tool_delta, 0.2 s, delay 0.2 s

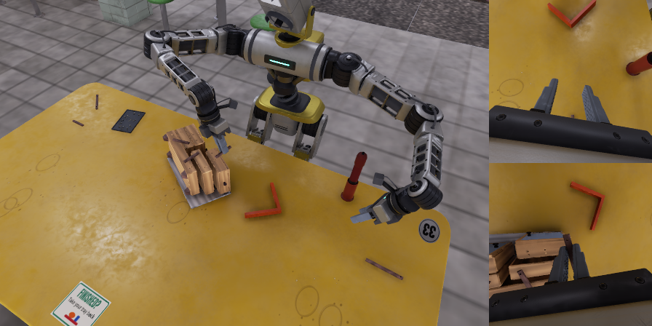R -69 787 802, 28 95 -14, 60 -29 -75, 9. L 342 827 564, -50 83 26, 71 21 68, 42. Base. Camera 1008, 0 73 68, 100 0 0

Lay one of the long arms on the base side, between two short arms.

R469448527533487491491 L406525508488461481500 B500500500
